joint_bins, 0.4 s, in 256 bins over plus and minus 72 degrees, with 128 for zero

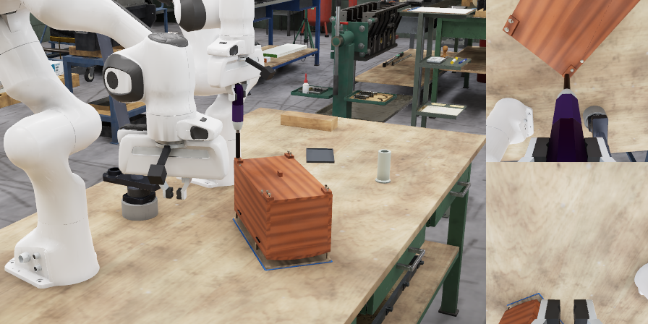R joints 4 -26 -18 149 -9 56 66, 440 -460 299, 0 0 -100, -96 -29 0, 11. L joints 26 -42 24 151 17 70 -149, 267 89 352, 0 0 -100, -12 -99 0, 28. Camera 1131 -1455 757, -46 83 -32, 88 48 -1

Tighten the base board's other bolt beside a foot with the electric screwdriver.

128 128 128 128 128 128 128 36 128 128 127 127 128 130 128 56
